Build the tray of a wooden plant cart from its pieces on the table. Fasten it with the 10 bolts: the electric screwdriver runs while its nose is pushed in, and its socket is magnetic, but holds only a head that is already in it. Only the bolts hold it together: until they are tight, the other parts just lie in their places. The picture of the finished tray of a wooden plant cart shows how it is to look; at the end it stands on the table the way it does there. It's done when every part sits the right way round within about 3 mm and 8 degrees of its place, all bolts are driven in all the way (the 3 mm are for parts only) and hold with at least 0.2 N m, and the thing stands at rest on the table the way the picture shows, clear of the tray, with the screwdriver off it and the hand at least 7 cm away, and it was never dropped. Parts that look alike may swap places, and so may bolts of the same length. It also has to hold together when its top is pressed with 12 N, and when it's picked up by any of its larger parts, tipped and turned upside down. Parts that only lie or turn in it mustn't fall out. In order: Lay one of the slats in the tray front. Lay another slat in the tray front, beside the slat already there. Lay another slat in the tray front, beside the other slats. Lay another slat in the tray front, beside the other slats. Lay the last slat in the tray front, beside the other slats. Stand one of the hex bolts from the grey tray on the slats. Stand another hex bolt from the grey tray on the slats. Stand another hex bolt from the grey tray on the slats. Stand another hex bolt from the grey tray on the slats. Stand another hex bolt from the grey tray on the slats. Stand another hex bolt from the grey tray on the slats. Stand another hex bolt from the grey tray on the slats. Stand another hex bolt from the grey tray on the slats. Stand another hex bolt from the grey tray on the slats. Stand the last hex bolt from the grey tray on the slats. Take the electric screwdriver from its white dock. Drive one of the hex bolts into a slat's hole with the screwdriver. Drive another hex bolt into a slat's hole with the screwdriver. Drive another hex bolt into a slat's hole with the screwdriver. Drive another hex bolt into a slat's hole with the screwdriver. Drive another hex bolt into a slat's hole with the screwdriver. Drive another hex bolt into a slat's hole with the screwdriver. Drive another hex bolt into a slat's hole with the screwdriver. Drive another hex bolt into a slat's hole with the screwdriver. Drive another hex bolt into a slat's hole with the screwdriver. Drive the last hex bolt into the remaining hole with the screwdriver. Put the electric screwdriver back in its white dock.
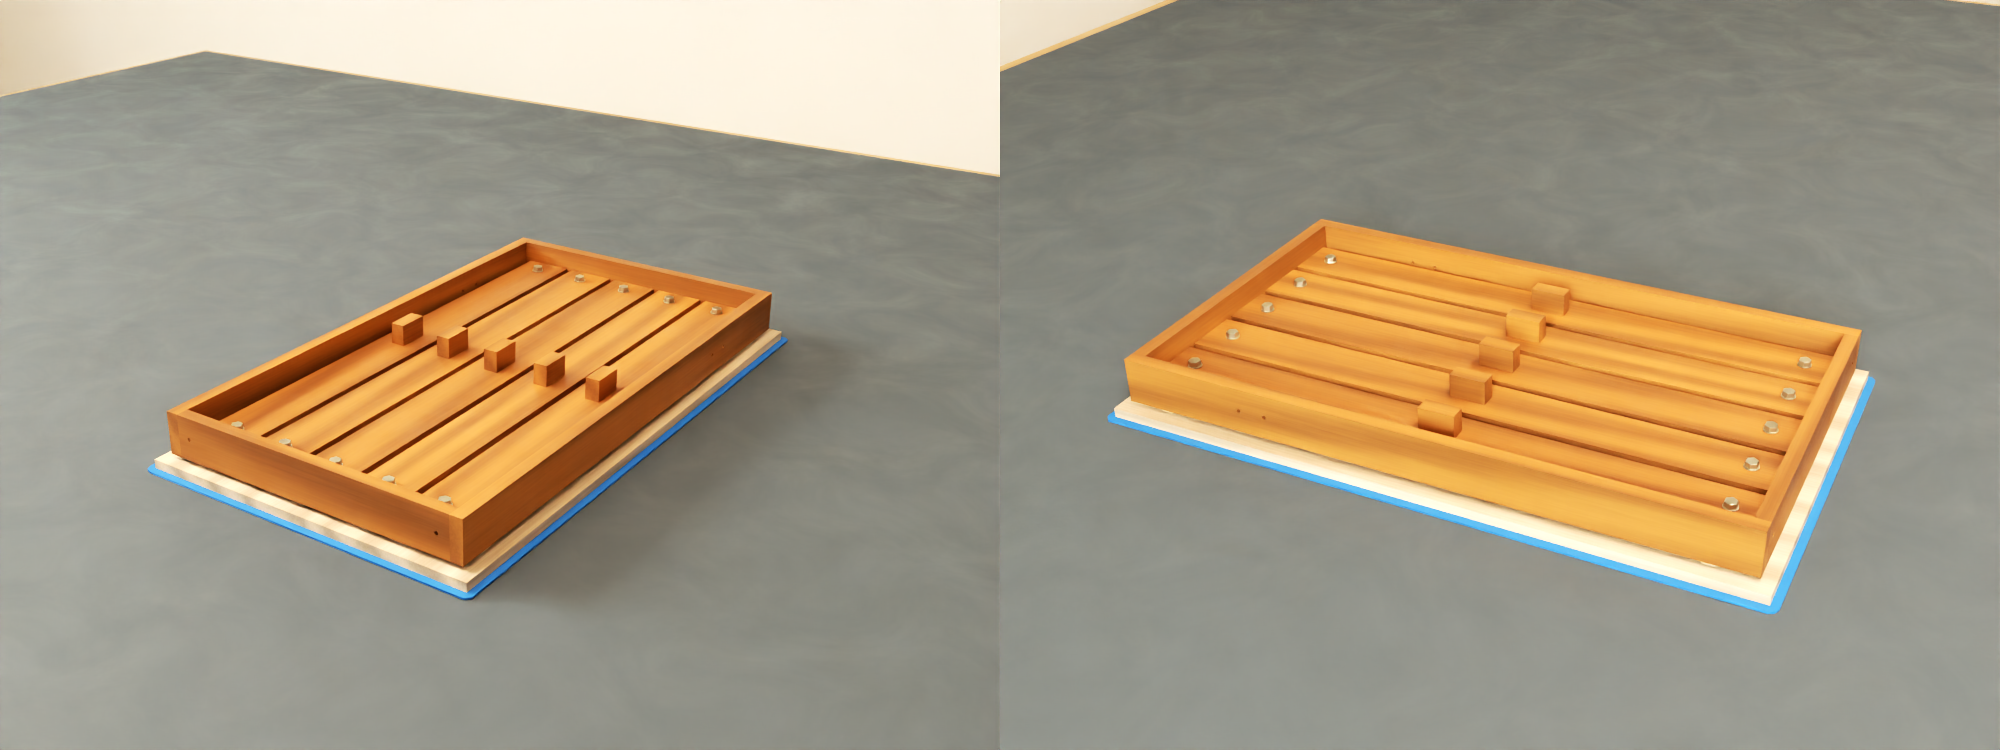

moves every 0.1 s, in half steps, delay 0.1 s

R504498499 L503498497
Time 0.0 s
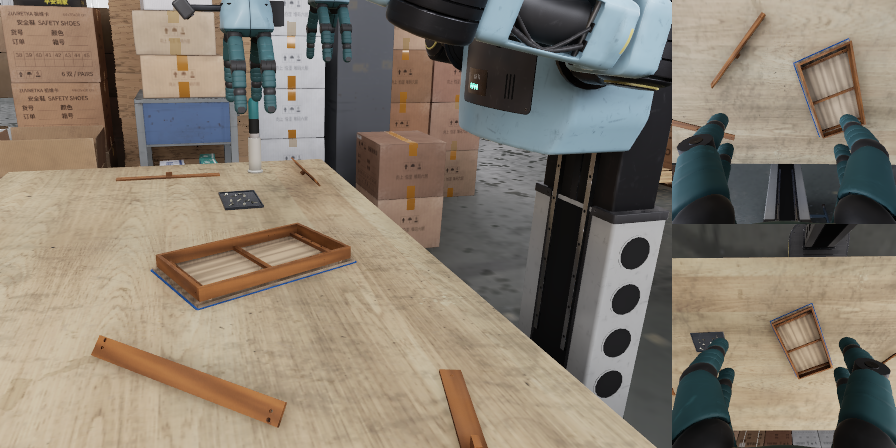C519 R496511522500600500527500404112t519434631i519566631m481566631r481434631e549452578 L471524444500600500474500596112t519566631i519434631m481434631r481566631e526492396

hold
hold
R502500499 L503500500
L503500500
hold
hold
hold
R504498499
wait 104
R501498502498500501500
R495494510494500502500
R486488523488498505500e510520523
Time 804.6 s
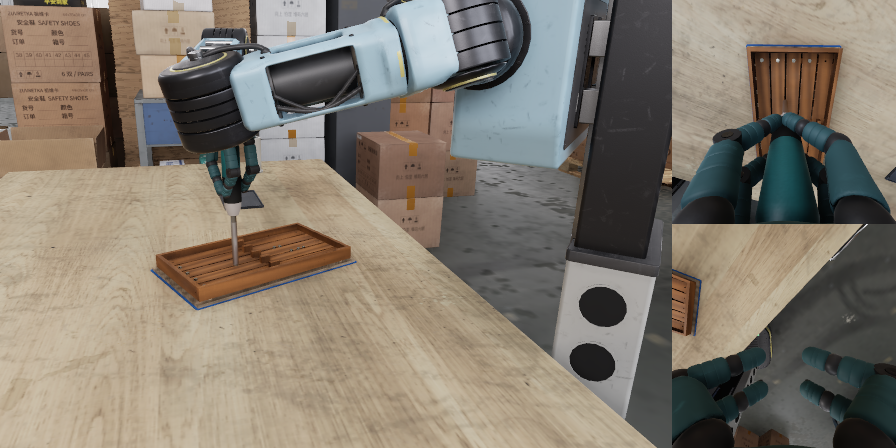C519 R537536574500600501550499587031t519477609i519523609m481523609r481477609e609504577 L458565479500600499438501578000t521506629i519491631m481497629r481508631e467520404

hold
hold
hold
L500500497500502500500
L500502497500516500500
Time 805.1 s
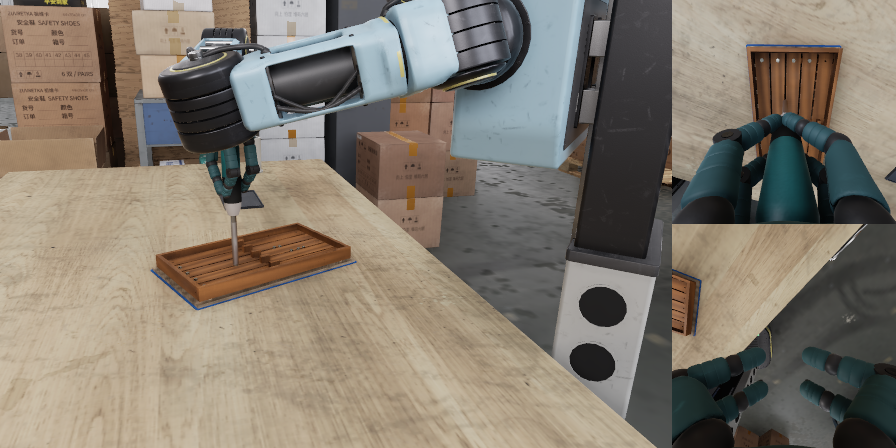C519 R537536574500600500550499587031t519477609i519523609m481523609r481477609e609504577 L458565479501600499438501578000t521506629i519491631m481497629r481508631e467520404

L502502499500534500500
L502502499500558500500
L500502497500582500500
L499500498500600500500
L499498498500608500500
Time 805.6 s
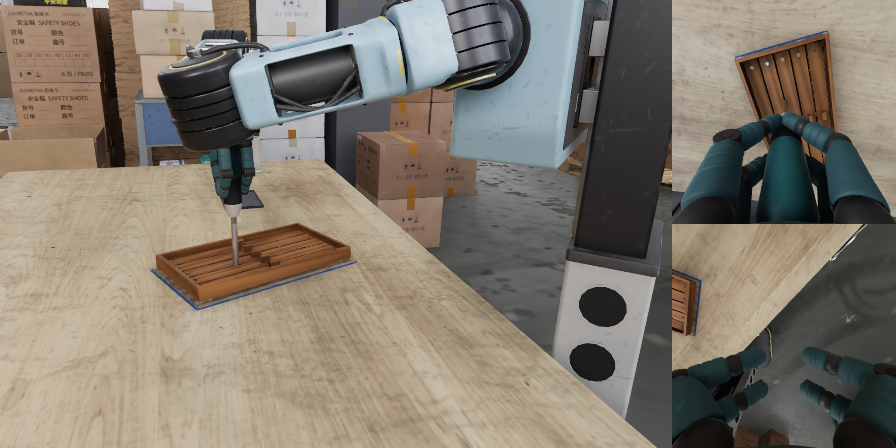C519 R537536574500600500550499587031t519477609i519523609m481523609r481477609e609504577 L458565479500600499466501594000t521506629i519491631m481497629r481508631e467520404

L500498497500608500500
L500498497500600500500
L500498497503582500500
L500498497503558500500
L502498499502520499500
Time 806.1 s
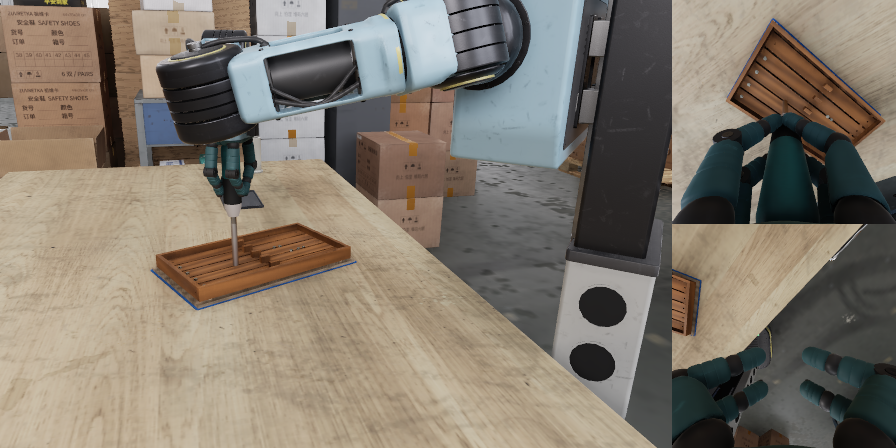C519 R537536574500600500550499587031t519477609i519523609m481523609r481477609e609504577 L457565479500600499531501595000t521506629i519491631m481497629r481508631e466518404

L502498499500480500500
L503498500500438500500
L503498500500406500500
L502498499501384502500
L502498499501376502500
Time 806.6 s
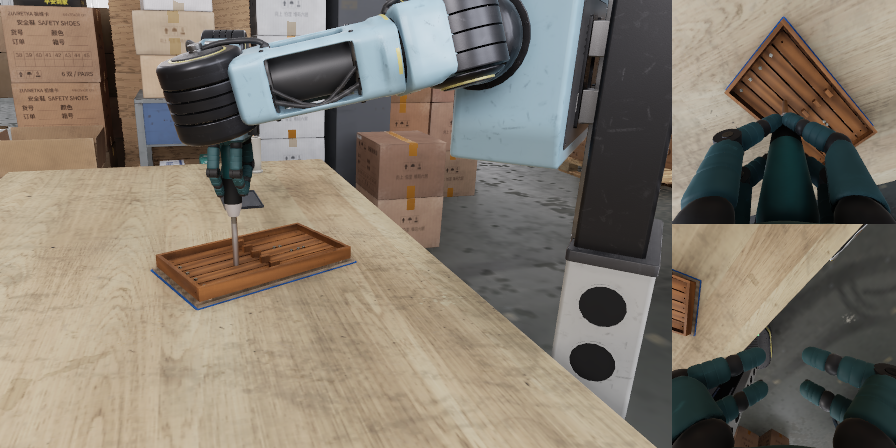C519 R537536574500600500550499587031t519477609i519523609m481523609r481477609e609504577 L458565479500600499505501600000t521506629i519491631m481497629r481508631e467519404

L502498499501384502500
L502498499500400500500
L502498499500430500500
hold
hold
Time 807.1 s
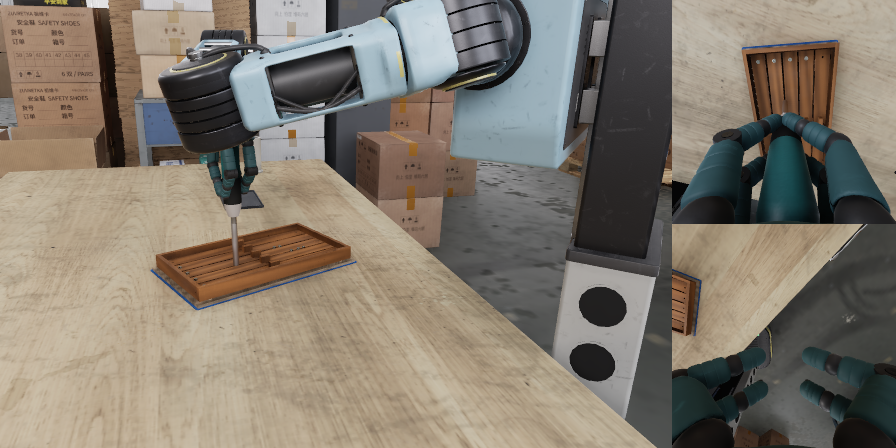C519 R537536574500600500550499587031t519477609i519523609m481523609r481477609e609504577 L457565479501600499444501583000t521506629i519491631m481497629r481508631e467520404

hold
hold
hold
hold
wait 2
L500496497
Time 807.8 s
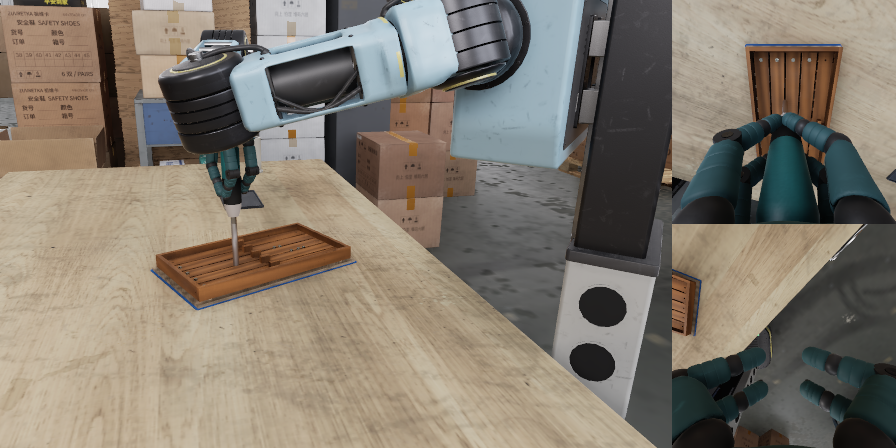C519 R537536574500600500550499587031t519477609i519523609m481523609r481477609e609504577 L457565479501600499438501579000t521506629i519491631m481497629r481508631e467521404

L500490497
L500482497
L502472499
L502464499
L503460500
